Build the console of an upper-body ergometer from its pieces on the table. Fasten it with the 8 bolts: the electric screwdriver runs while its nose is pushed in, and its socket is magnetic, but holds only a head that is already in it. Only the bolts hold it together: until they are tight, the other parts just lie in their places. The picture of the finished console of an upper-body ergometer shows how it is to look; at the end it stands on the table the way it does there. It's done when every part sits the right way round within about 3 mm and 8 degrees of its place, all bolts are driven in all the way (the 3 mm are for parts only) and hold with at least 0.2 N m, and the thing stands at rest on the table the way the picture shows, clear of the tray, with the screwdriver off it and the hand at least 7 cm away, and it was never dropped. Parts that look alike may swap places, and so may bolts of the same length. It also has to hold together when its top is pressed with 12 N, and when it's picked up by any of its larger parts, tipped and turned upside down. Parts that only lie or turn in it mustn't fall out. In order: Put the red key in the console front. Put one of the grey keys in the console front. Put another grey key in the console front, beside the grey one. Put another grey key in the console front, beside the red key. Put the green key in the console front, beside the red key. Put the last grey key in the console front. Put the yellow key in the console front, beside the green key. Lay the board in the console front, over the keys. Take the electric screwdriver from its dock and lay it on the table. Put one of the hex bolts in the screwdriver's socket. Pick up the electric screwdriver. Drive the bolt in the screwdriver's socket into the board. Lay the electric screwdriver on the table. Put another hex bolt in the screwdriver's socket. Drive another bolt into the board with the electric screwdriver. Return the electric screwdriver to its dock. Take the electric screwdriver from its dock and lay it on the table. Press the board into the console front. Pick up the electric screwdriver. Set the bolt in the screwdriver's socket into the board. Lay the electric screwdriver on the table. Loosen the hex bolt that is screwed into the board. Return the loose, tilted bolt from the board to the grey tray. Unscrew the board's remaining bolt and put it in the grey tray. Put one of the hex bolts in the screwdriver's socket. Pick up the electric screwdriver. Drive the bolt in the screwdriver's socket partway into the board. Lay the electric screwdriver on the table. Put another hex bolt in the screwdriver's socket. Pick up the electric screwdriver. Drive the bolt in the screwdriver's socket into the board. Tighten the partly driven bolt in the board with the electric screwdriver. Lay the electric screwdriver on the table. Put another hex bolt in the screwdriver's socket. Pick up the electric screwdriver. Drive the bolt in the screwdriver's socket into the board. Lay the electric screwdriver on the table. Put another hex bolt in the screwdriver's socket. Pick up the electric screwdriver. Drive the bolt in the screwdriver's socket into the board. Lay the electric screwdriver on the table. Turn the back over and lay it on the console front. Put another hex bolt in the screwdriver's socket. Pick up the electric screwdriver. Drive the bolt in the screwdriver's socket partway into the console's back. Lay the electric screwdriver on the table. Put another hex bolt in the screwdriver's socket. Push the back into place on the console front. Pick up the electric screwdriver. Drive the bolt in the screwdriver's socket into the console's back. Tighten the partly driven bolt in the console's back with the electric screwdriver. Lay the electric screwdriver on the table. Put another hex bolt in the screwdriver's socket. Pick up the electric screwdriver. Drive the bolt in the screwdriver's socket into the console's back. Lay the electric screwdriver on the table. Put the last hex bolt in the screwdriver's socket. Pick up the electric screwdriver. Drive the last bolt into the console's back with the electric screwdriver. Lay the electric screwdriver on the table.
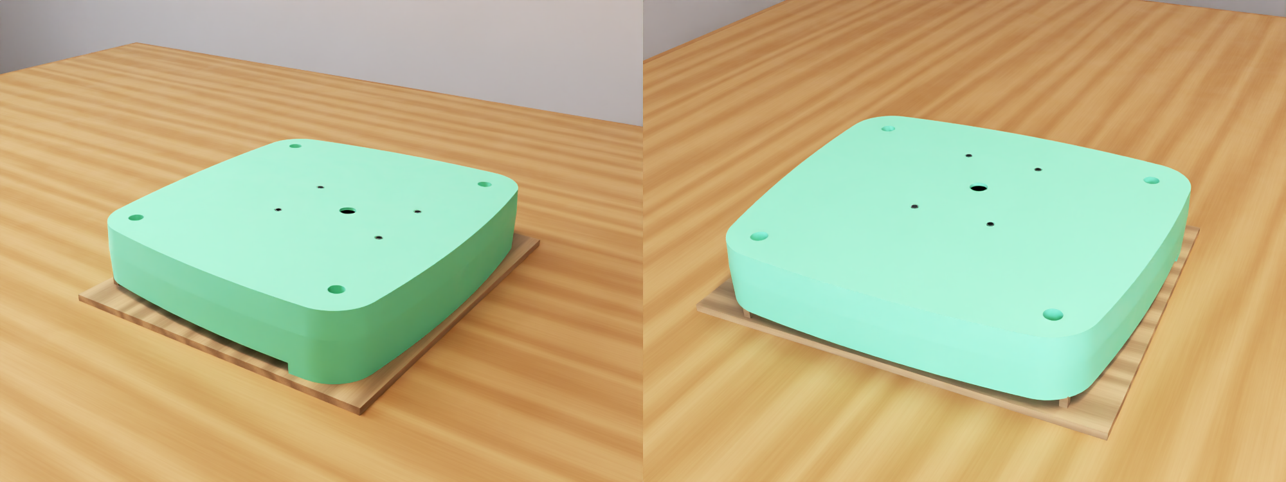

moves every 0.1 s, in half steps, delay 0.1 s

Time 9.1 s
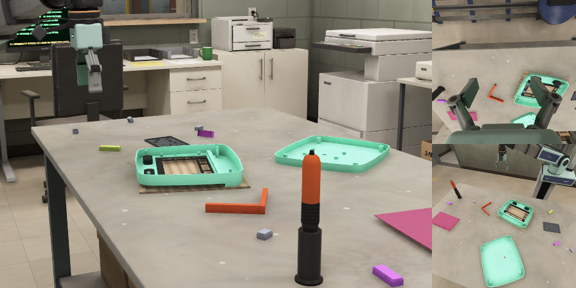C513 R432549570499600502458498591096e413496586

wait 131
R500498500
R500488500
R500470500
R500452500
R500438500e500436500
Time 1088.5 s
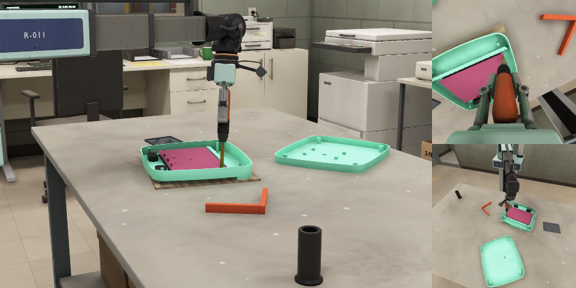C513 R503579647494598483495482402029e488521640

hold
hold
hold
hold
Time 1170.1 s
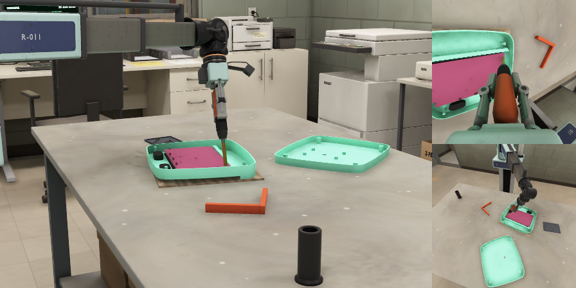C513 R501581658510591459523457412030e480525663

hold
hold
hold
hold
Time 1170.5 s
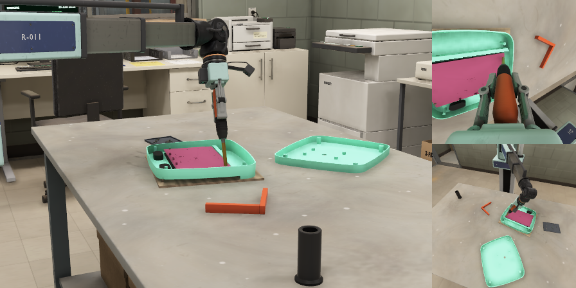C513 R501581658510590459523457412030e480525663

hold
hold
hold
hold
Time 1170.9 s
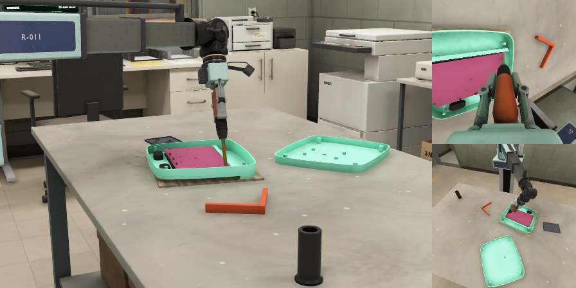C513 R501581658510590458523457412030e480525663

hold
hold
hold
hold
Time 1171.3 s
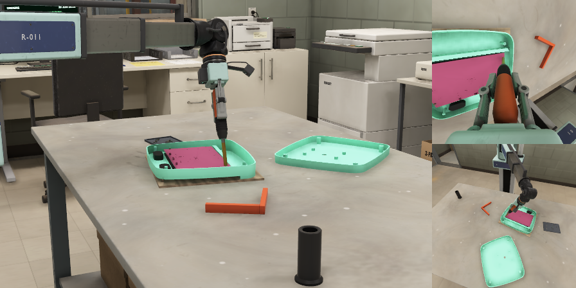C513 R501581658510590459523457412030e480525663

hold
hold
hold
R508526499
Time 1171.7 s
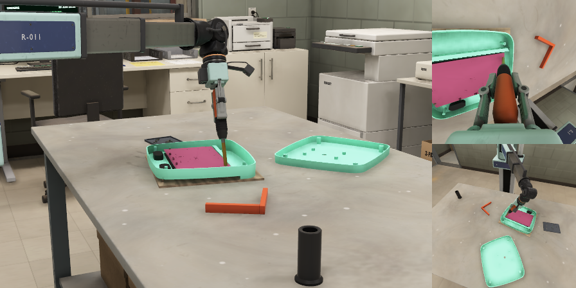C513 R501581658510590459523457412030e480525663

R506522500
R506520500
R506516498
R508514499
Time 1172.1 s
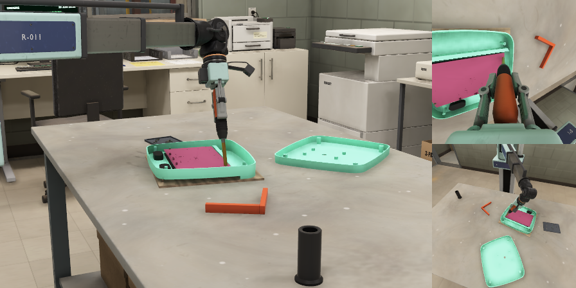C513 R501581658510591459523458412030e480525663

R506512500
hold
hold
hold
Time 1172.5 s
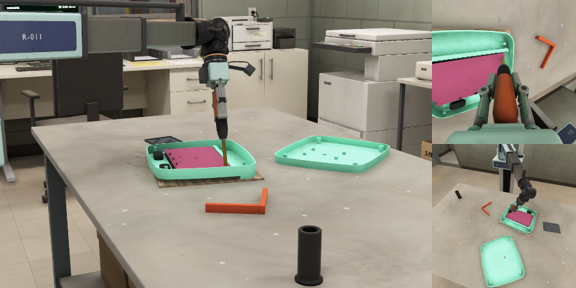C513 R501580657509591460523459412030e480525662

hold
hold
hold
hold
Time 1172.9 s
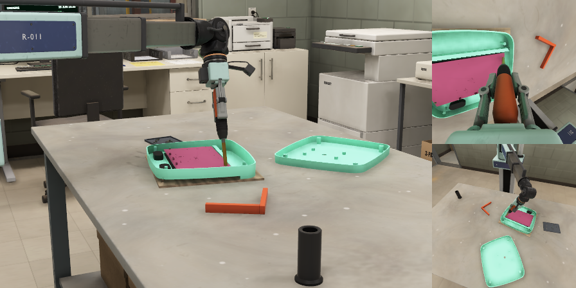C513 R501580657509591460523459412030e480525662

hold
hold
hold
R505512502
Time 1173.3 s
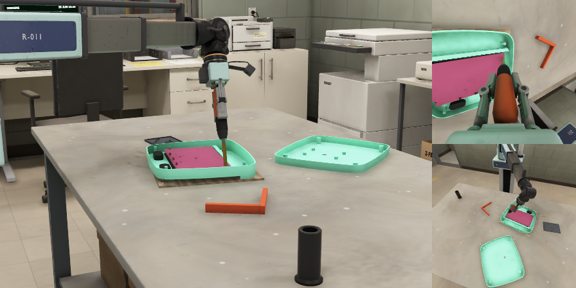C513 R501580657509591460523459412030e480525662

hold
hold
R505508502
hold
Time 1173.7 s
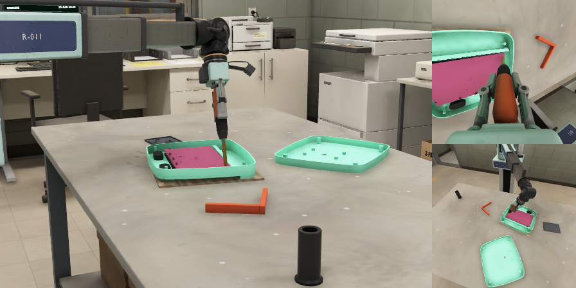C513 R501580657509591460523459412030e480525662

R507506502
R507504502
hold
R505504502
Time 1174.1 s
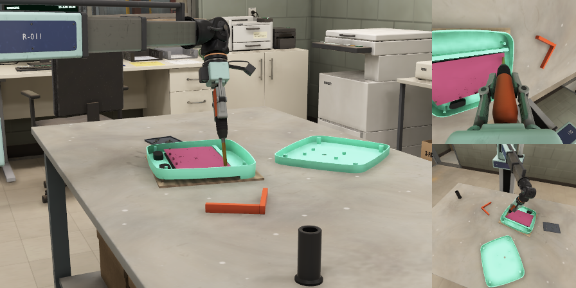C513 R501580657509591460523459412030e480524661

hold
hold
hold
hold
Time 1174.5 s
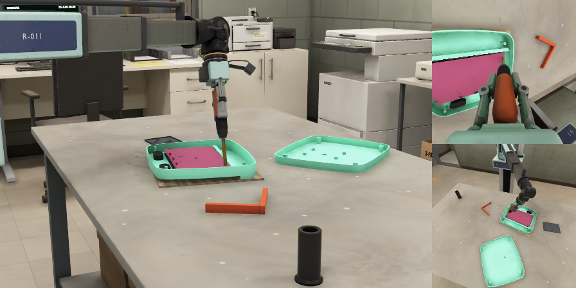C513 R501580657509592461523460411030e480524661

hold
hold
hold
hold
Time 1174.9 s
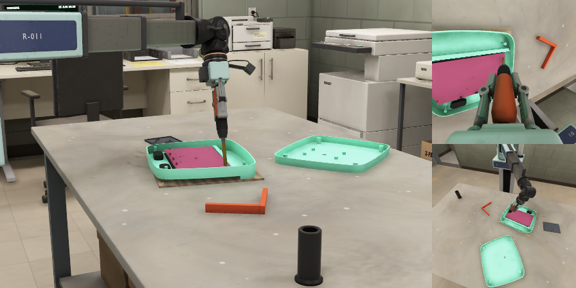C513 R502580658509592462523460411030e480524661

hold
hold
hold
hold
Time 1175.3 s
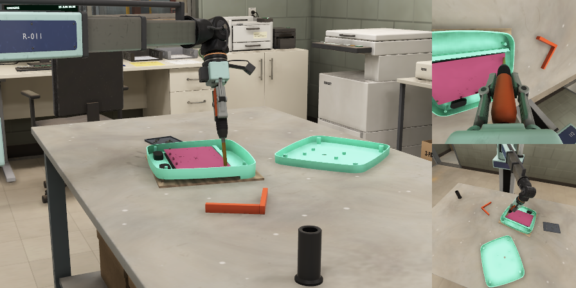C513 R502580658509592462523461411030e480524661

hold
hold
hold
hold
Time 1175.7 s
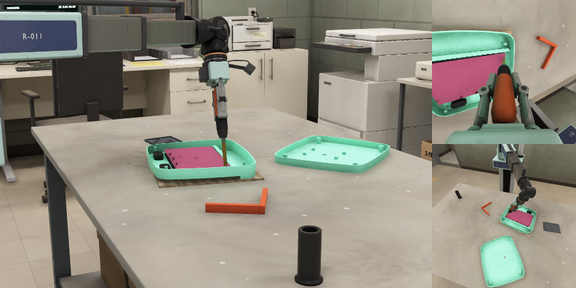C513 R502580658509592462523461411030e480524661

hold
hold
hold
hold
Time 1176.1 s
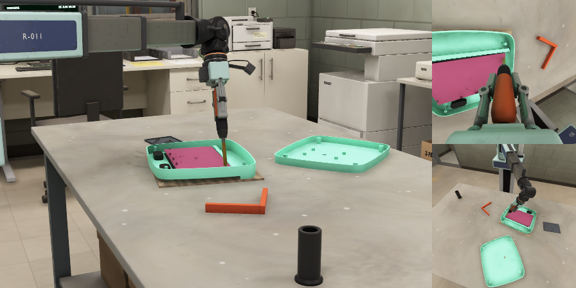C513 R502580658509592462523461411030e480524661

hold
hold
hold
hold
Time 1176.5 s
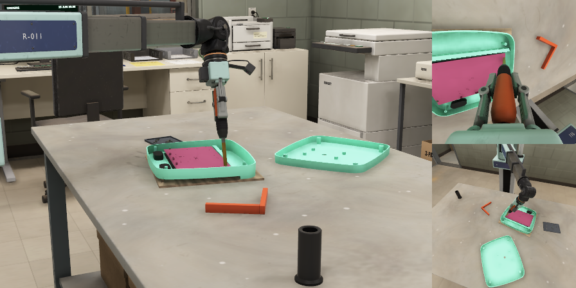C513 R502580658509592462523460411030e480524661

hold
hold
hold
hold
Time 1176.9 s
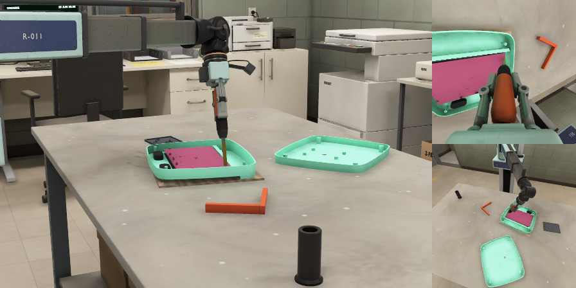C513 R502580658509592462523460411030e480524661

hold
hold
hold
hold
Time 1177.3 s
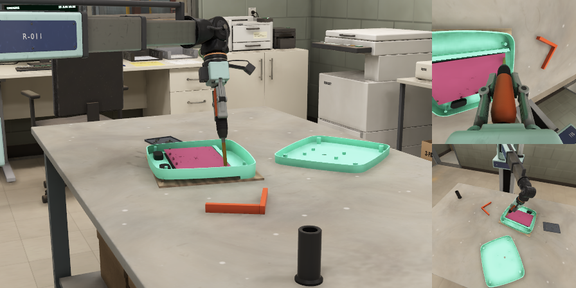C513 R502580658509592462523461411030e480524661

hold
hold
hold
hold
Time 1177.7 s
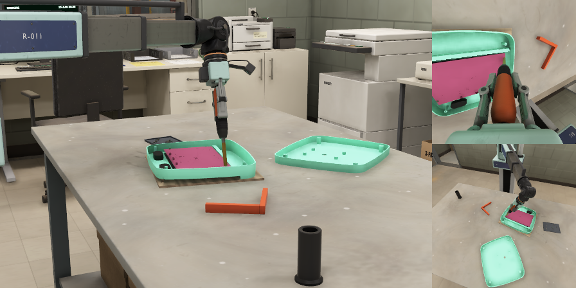C513 R502580658509592462523461411030e480524661

hold
hold
hold
hold
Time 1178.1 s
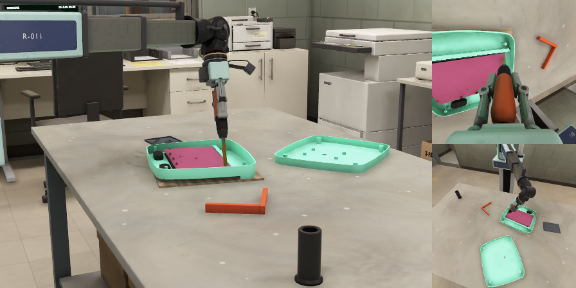C513 R502580658509592462523461411030e480524661

R504502499
R504500499
R504498500
R504496500
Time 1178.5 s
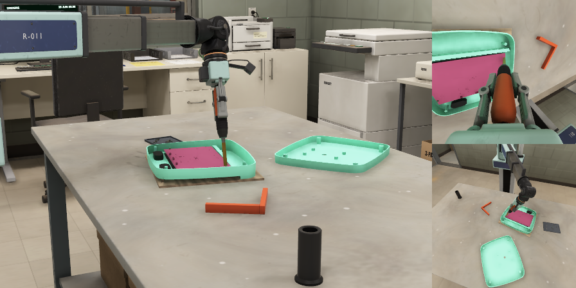C513 R502580658509592462523461411030e480523661

R504496500
R502494499
R502494499
hold
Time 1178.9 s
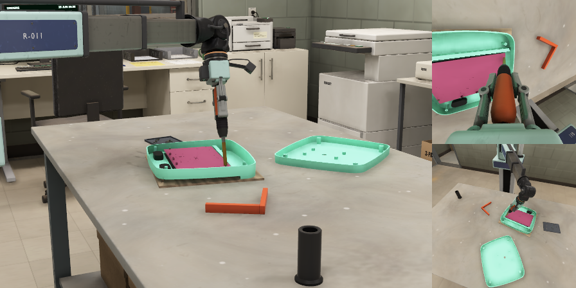C513 R502579658509592463523462411030e480523660

hold
hold
hold
R500498500
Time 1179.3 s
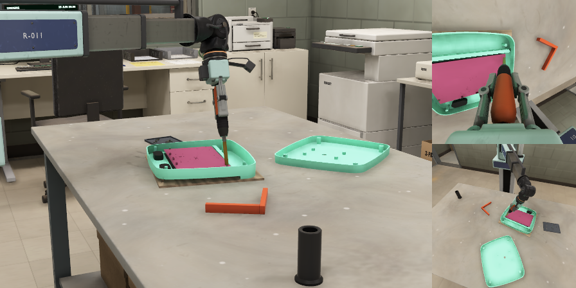C513 R502579658511593464523462410030e479522660

hold
hold
hold
hold
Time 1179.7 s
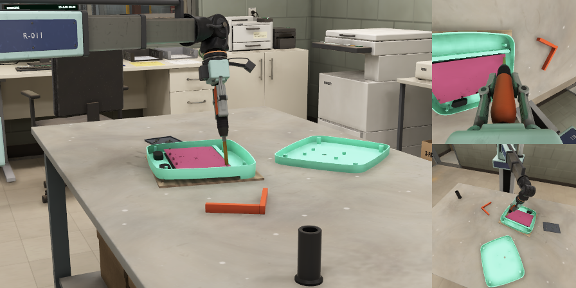C513 R502579658511593464523462410030e480522660

hold
hold
hold
hold
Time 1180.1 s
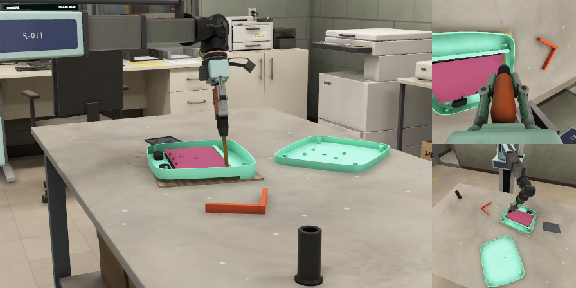C513 R502579658511593464523462410030e480522660

R500496500
R500494500
R500492500
R500490500
R500490500
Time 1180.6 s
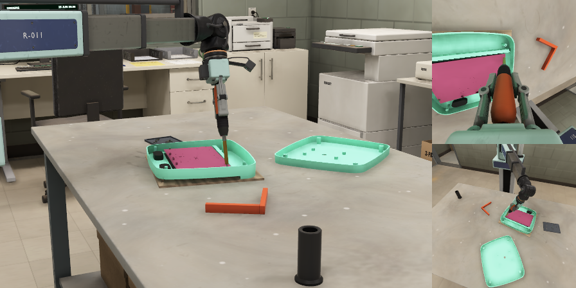C513 R502578658511593464523462410030e480522659

R500490500
hold
hold
hold
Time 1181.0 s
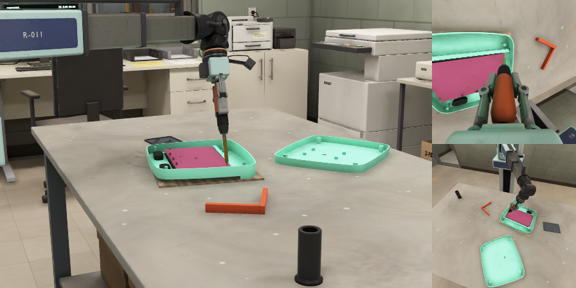C513 R502577658510593464523462410030e480521659

hold
hold
hold
hold
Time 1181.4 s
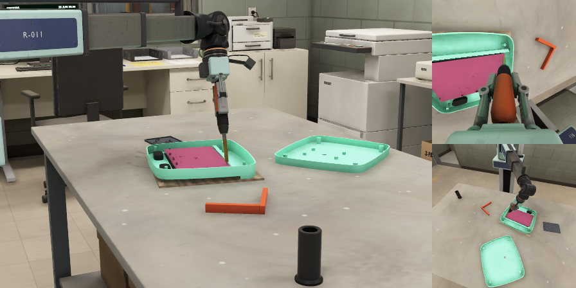C513 R502577658511593464523462410030e480521659

hold
hold
hold
hold
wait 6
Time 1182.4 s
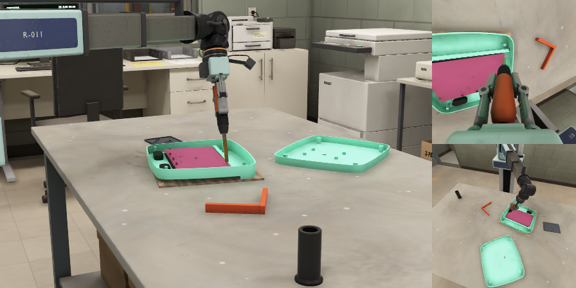C513 R502577658511593464523462410030e480521660

hold
hold
hold
hold
hold
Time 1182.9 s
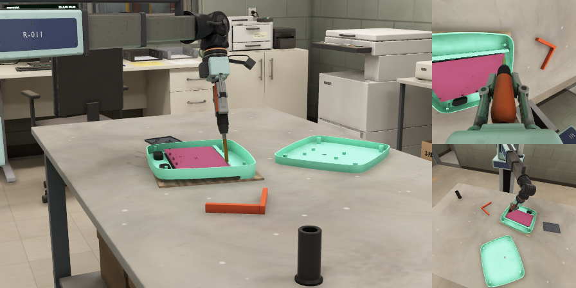C513 R502577658511593464523462410030e480521660

hold
hold
hold
hold
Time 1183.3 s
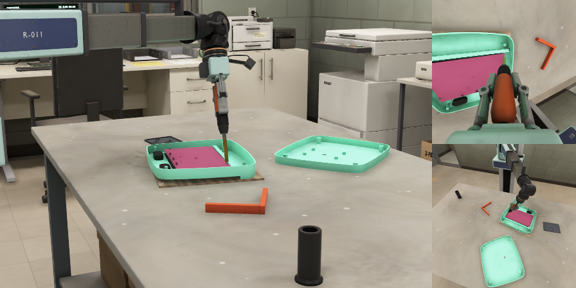C513 R502577658511593464523462410030e480521660

hold
hold
hold
hold
hold
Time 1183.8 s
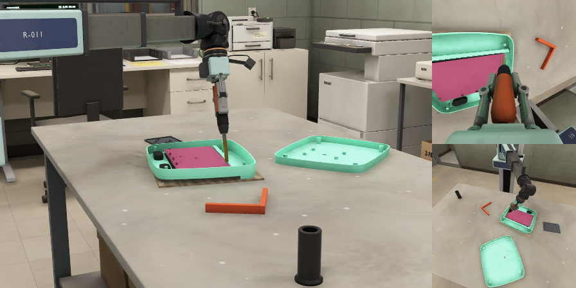C513 R502577658511593464523462410030e480521660

hold
hold
hold
hold
hold
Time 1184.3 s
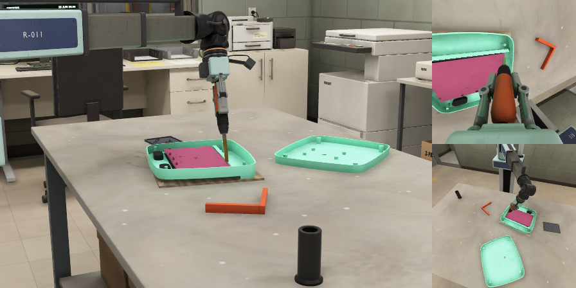C513 R502577658511593464523462410030e480521660

hold
hold
hold
hold
hold
